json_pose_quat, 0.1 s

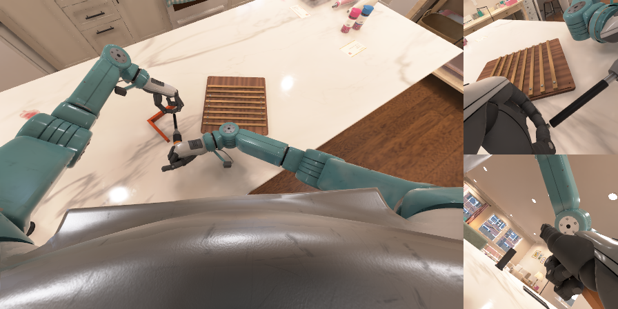R 309 190 61, -26 76 -59, -14 58 80, 0, tips 55 100 78, 22 40 58, 5 35 60. L 527 195 49, -33 -5 -94, -23 97 3, 0, tips 19 -39 106, 19 -52 107, 7 -45 63. Base. Head -4 68. Camera 136 -4 549, 37 -3 -93, -7 -100 0
{"right": {"position": [0.309, 0.190, 0.061], "rotation": [0.087, 0.122, -0.884, -0.443], "gripper": 0.000, "thumb": [0.055, 0.100, 0.078], "index": [0.022, 0.040, 0.058], "middle": [0.005, 0.035, 0.060]}, "left": {"position": [0.527, 0.195, 0.049], "rotation": [0.170, 0.116, -0.979, 0.007], "gripper": 0.000, "thumb": [0.019, -0.039, 0.106], "index": [0.019, -0.052, 0.107], "middle": [0.007, -0.045, 0.063]}, "base": [0.000, 0.000, 0.000], "head": [-0.068, 1.186]}

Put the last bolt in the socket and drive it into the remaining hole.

{"right": {"position": [0.310, 0.190, 0.061], "rotation": [0.084, 0.123, -0.884, -0.442], "thumb": [0.054, 0.100, 0.078], "index": [0.022, 0.043, 0.057], "middle": [0.005, 0.039, 0.055]}, "left": {"position": [0.525, 0.195, 0.049], "rotation": [0.168, 0.112, -0.979, 0.017], "thumb": [0.020, -0.044, 0.104], "index": [0.020, -0.048, 0.104]}}
